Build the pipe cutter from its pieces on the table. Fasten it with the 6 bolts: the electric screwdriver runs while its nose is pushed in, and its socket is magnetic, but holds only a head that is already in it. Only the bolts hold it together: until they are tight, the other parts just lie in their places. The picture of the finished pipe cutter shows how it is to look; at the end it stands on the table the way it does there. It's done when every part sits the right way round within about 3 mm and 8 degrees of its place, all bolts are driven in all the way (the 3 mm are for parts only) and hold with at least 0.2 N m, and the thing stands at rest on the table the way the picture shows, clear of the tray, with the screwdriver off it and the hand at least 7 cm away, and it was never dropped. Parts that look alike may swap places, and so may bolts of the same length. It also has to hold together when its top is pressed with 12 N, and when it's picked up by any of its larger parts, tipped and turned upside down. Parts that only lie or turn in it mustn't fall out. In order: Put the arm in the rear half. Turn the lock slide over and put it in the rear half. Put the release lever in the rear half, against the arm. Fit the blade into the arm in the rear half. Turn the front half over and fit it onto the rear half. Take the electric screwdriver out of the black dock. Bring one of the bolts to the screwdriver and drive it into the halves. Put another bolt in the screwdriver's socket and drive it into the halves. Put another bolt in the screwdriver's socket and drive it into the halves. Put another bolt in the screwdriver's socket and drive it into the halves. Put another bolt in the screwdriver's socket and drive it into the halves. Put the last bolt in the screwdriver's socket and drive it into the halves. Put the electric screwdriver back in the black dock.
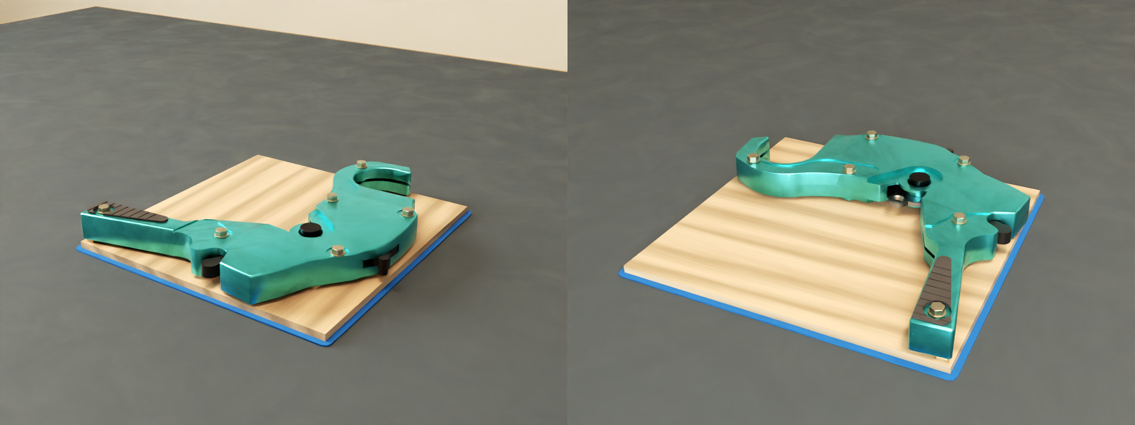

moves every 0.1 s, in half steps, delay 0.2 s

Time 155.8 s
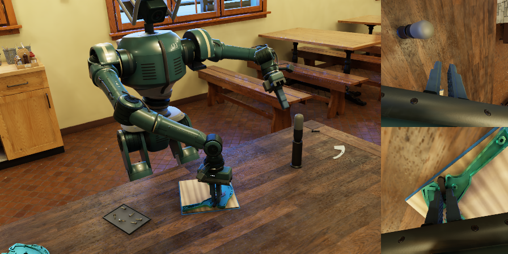C523 R508679501500600498406501534008e441592511 L580617554529582451501448415013e577587654

hold
R500500498500500500514
R500500498500500500505
hold
R500492500
R500480500
R500466500
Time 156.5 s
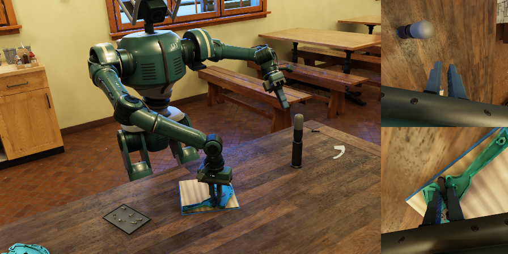C523 R508678501500600498406501534013e441592511 L580617554529582451501448415013e577587654

R500458502
R500460502
R502470500
R502482500
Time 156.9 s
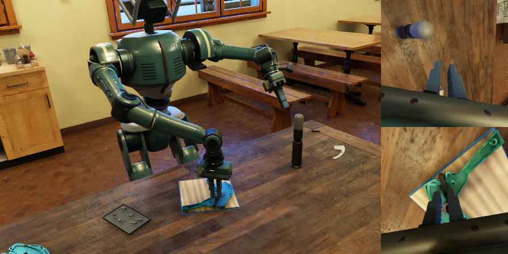C523 R508671501500600498406501534013e439587509 L580617554529582451501448415013e577587654

hold
hold
hold
hold
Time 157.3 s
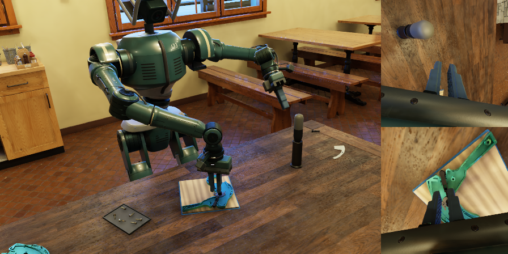C523 R508668501500600498406501534013e439586508 L580617554529582451501448415013e577587654

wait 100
L500498498
L498496498
L498496498
hold
hold
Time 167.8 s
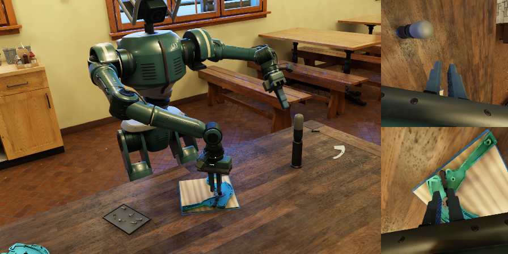C523 R508668501500600498406501534013e439586509 L580616554529582451501448414013e577587654

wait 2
B500501500
B500506500
B499514500
B499520500
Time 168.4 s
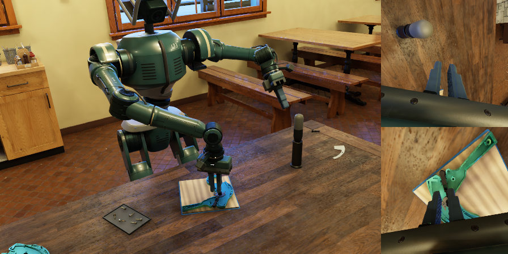C523 R509668501501600498406501534013e439586509 L580616554530582451501448414013e578587654

B499521500
B500517500
hold
L498500498502500500500
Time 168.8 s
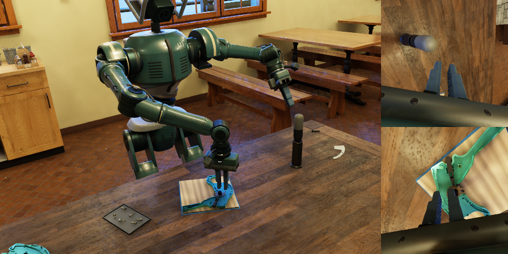C523 R516668506500600498406501534013e446586513 L587616559529582450501448415013e585587658

hold
hold
hold
hold
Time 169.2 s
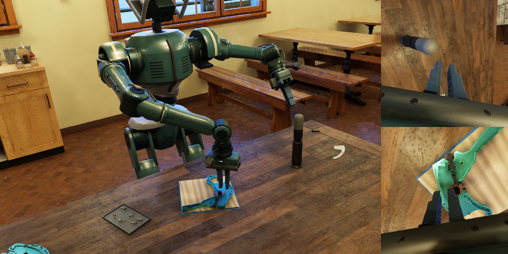C523 R516668505500600498406501534013e446586513 L587616559529582451501449414013e585588658

hold
hold
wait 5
R490492497498500498500 L507498509502500502500
R475480491496500498500 L517498522504502502500
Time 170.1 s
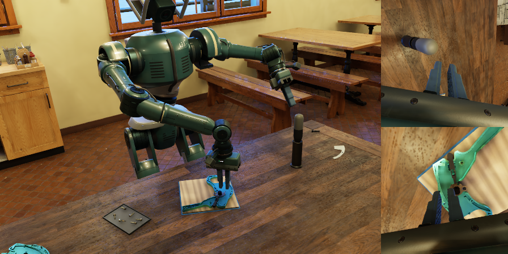C523 R516668506500600498406501534013e446586513 L587616559529582451501449414013e585588658

R456464485494500497500 L529496541508504503500
R438452483491500495500 L541496557511506505500
R427444479489500493500 L546496567513506507500
R424442475489500493500 L547498569515506508505
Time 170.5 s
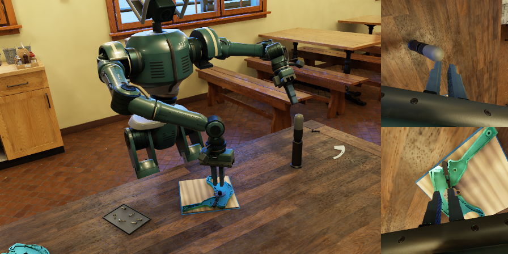C523 R506660502504600492406506533013e436580508 L594615569525586456499454411013e584580666

R426442471489500493500 L547504571517508508500
R426446471487500493500 L549512575517508508500
R424446469487500493500 L551516574515508508500
R422446467489500493500 L553520572515508508500
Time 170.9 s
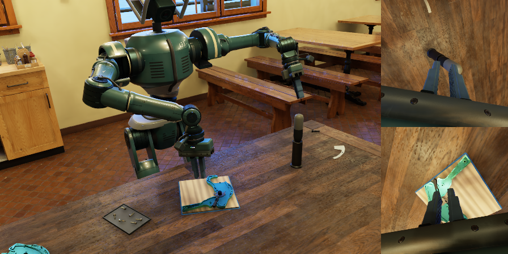C523 R490648496510598483406515532013e416571504 L604617584518592465497465406018e580566676

R425450467489500495500 L553526570515506506500
R428452468489500495500 L553534570515506506500
R432458474489500495500 L550542566515508508504
R433462476489500493500e421482526 L548548563515508508500
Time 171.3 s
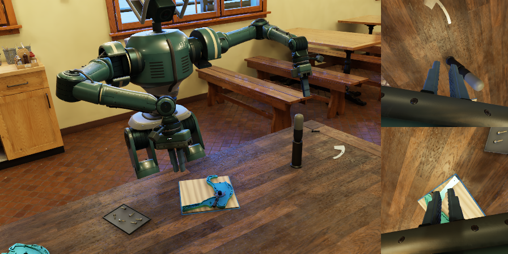C523 R474637489514596475407522531013e396566506 L615623599511596474494475403018e577559680

R433466478489500495500 L544552561513506507500
R435468478489500495500 L540552564513506507500
R435474480489500495500 L540554562513506507500
R439476479489500495500 L539558556513506507500
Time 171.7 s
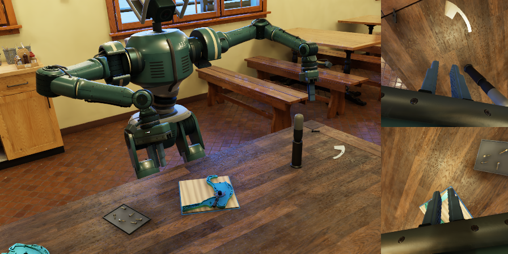C523 R460630484519593468408528529013e379563512 L624634613504598483490483402022e577560679

R441478479491500495500 L539560554511506507500
R441478479491500495500 L537562556511506505505
R439476479491500495500 L535564554511506505500
R441474477489502495500 L531568553511506505500
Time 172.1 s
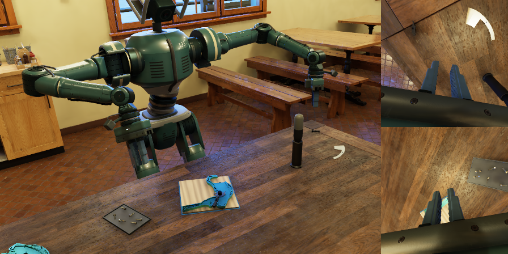C523 R449626480522590462410533526013e365565520 L631645623499599490486490401025e580566676

R439476477489502495500 L531570553511506507500
R439478479491500495500 L532568550511504505500
R437476479491500495500 L533566542509504505500
R439476481491500493500 L528564535508504503500
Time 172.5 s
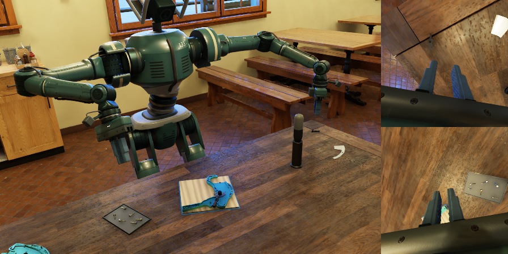C523 R435620475526586455411539524013e354568530 L638661636493600498483497402027e582577672

R448480484491500495500 L517554522
R460484487494500497500 L505538509502502500500
R477490491496500498500 L498522504
hold
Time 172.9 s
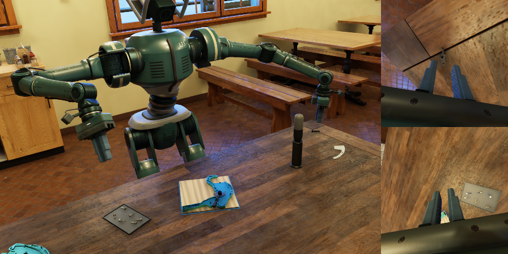C523 R425616472529582451413544522013e347570540 L641671640491600501480499402027e582587666

hold
R500500500
hold
hold
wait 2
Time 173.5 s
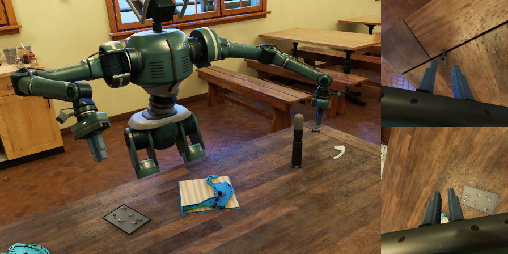C523 R424616471529582451413544521013e347570541 L641671640492600501480499402027e582587666

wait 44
L500500500500500500495
L500508500
L500522498500498500494
L502538498
L502546498
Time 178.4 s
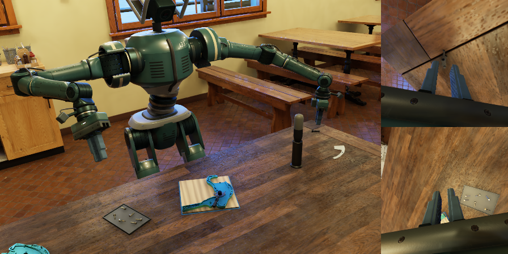C523 R424616471529582451413544521013e347570541 L641674640492600501481499402018e582589665

L502542500
L500530502
L500516502500500500500
L500506500
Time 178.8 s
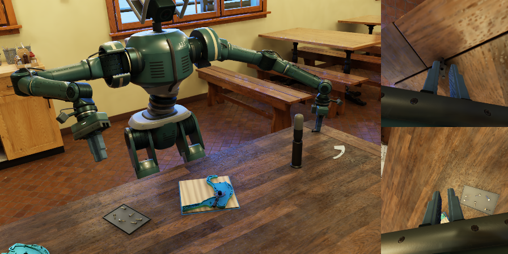C523 R424616471529582451413544521013e347570541 L641682640492600501481499402018e582595660

hold
hold
L500500500500500500482
hold
hold
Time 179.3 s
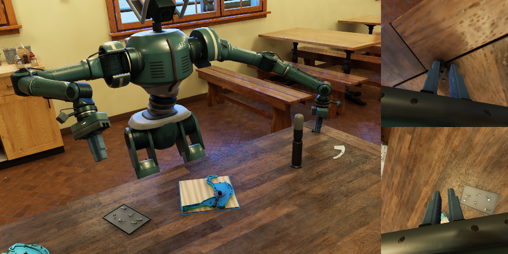C523 R424616471529582451413544521013e347570541 L641682639492600501481499402018e582596660

hold
hold
hold
hold
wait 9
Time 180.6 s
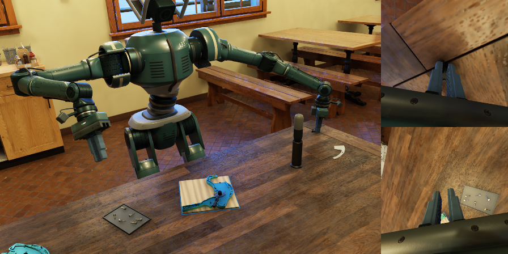C523 R424616471529582451413544521013e347570541 L641682640492600501481499402009e582596660

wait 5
L500494500
L502476500
L498458500498504500500
L479446496498516500500
L456448489498532500500
L429466482496548500500
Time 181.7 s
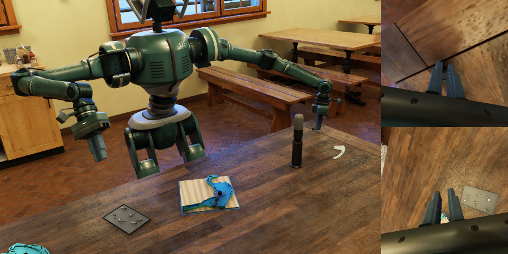C523 R424616471529582451413544521013e347570541 L641676639492600500479498402009e582589666

L409488479496558500500
L399500478496562500500
L398500474494562501500
L402498474494562501500
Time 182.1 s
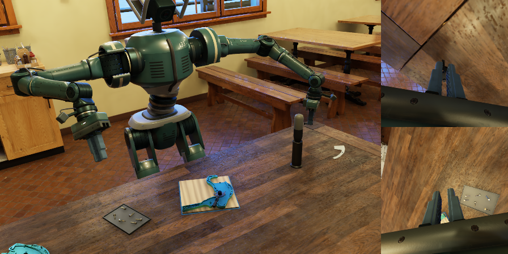C523 R424616471529582451413544521013e347570541 L623671635493600501441497419009e581573675

L404498473494562501500
L406498471494564499500
L407498467496564498500e497490506
Re500504500 L411500464496564500500
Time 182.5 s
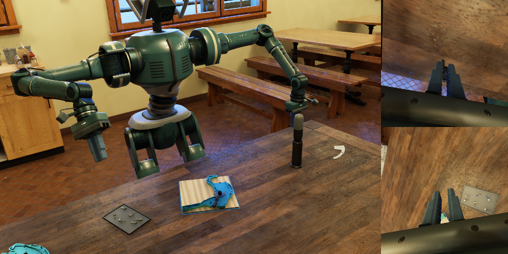C523 R424616471529582451413544521013e347570541 L603670629494600500411495454009e580564676

L416502456496566500500
L420500455496566498500
L426494451496564498500
L425498449496564500500
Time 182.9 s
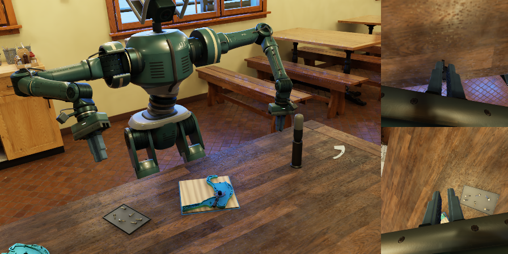C523 R424616471529582451413544521013e347571541 L587670621494600501400494495009e580567677

L425498445496564500500
L425500443496564498500
L429502444496564498500
L432502440496564498500
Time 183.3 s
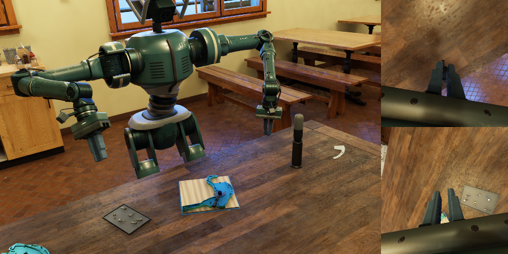C523 R424616471529582451413544521013e347571541 L571669610495600500409496541009e581578673

L438498435498564498500
L440496433498564498500
L441496431498564498500
L443500426498566498500
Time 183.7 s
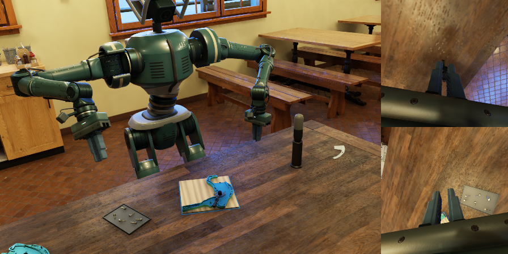C523 R424616471529582451413544521013e347571541 L557669596496600500438498578009e581595664

L449502426498566498500
L453502425496564498500
L455500425496564498500
L454500421498564498500
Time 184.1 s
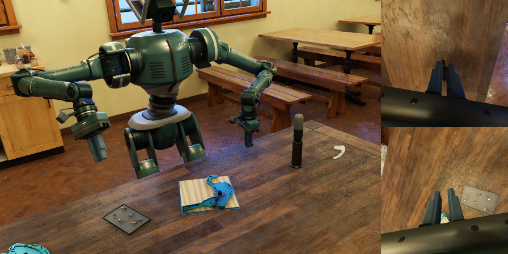C523 R424616471529582451413544521013e347571541 L546669580497600500482500598009e578609647

L456498417498564498500
L457498414498564498500
L464498416498564498500
L467498409498564498500
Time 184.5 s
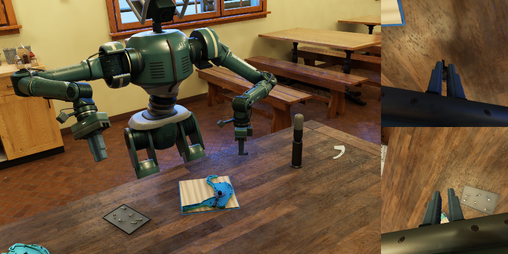C523 R424616471529582451413544521013e347571541 L536669561499600499534501594009e574615627

L472496405498562498500
L476496402498562498500
L478498402498562500500
L474502400498564500500
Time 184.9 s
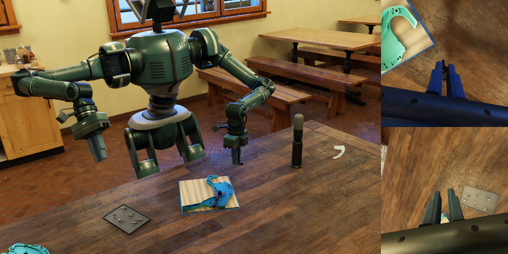C523 R424616471529582451413544521013e347571541 L530669543499600499569501573009e567614607

L472508405498560498500
L476518418498552498500
L483526440498540498500
L490530469498522498500
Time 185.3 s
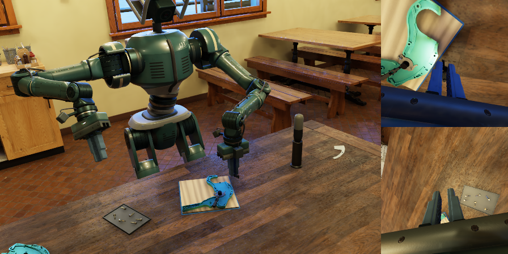C523 R424616471529582451413544522013e347571541 L525671521500600500595500532009e557609590

L497530492
hold
L500506502
hold
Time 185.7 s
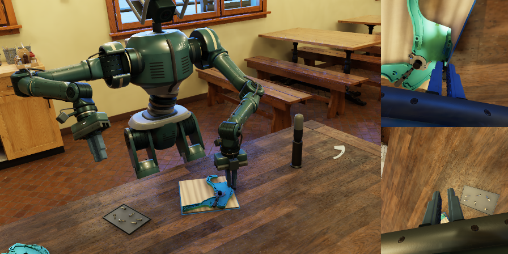C523 R424616471529582451413544521013e347571541 L524676517501600499597500523009e553610587

hold
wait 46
L500504500502502500500
L498510500504504500500
L496514502504504498500
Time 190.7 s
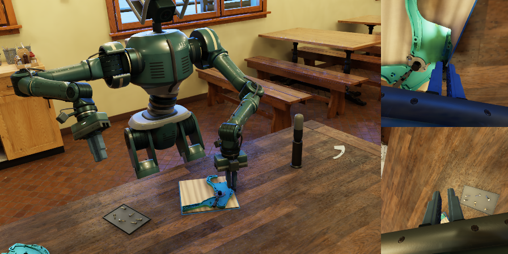C523 R424616471529582451413544521013e347571541 L524676517501600499597500523009e552610587

L496514502
L498510500
hold
hold
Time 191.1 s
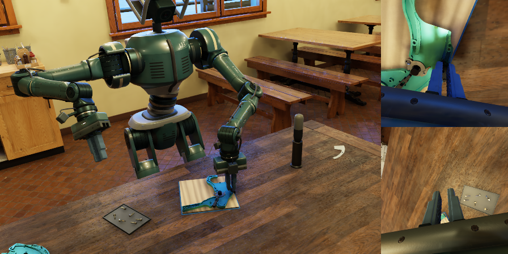C523 R424616471529582451413544521013e347571541 L523679517502600501598498521009e551611586

hold
hold
hold
hold
hold
L502500500
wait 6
L500500498502500500515
L500500498502500500505
L500502500500500500500
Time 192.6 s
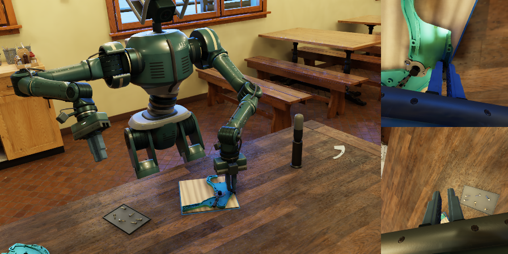C523 R424616471529582451413544521013e347571541 L523679517502600501598498521009e550611586

hold
L500496502
L500484500
L500470500
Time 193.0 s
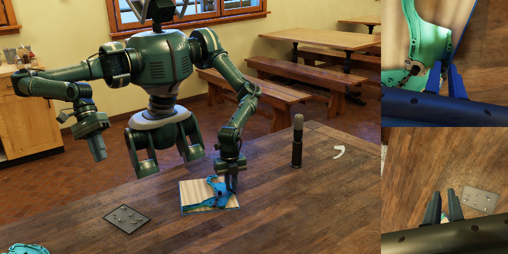C523 R424616471529582451413544521013e347571541 L523679517502600502598498521014e551611586

L500460500
L498460500
L498466500
L498478500
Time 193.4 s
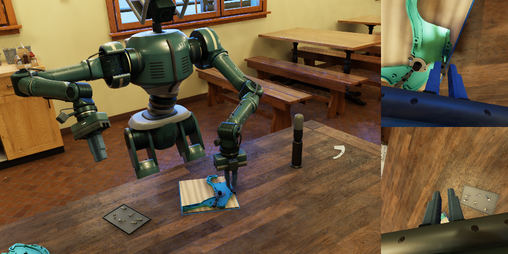C523 R424616471529582451413544521013e347571541 L523671517502600501598498521014e553608585

hold
L500498500
hold
hold
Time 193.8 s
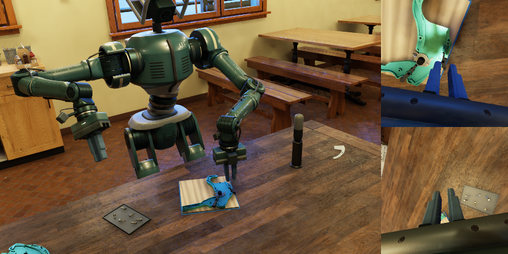C523 R424616471529582451413544521013e347571541 L523668517502600502598498521014e553607585

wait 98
L509490505498500498500
L522478513496500497500
L541462521491500495500
L556450530487500493500
L562440533485500494500
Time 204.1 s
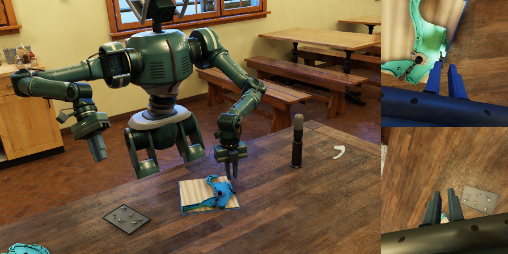C523 R424616471529582451413544521013e347571541 L526665519503600499598497521014e559606589

L565436535485500494500
L563432537487500492500
L559432539487500492500
L561434537485500492500
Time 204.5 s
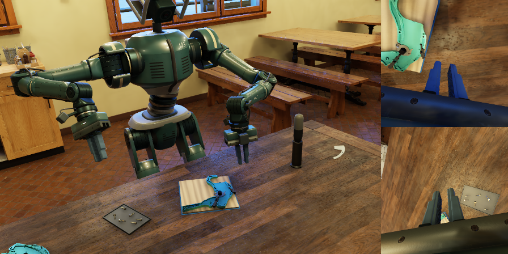C523 R424616471529582451413544521013e347571541 L540651527509599487598493521014e572601601

L561444537487500492500
L559450535487500493500
L554452534487502493500
L552458534487502493500
